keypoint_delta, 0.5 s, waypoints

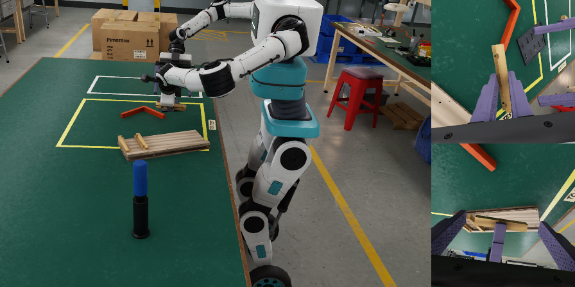R -132 595 1582, 0 74 -67, 100 2 2, 128. L -132 625 1508, -1 72 69, 2 -69 72, 18. Base. Camera 724, 3 46 89, 100 -7 0

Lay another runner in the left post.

R502491667496527541492550573 L489486468512560428496524450 B500500500
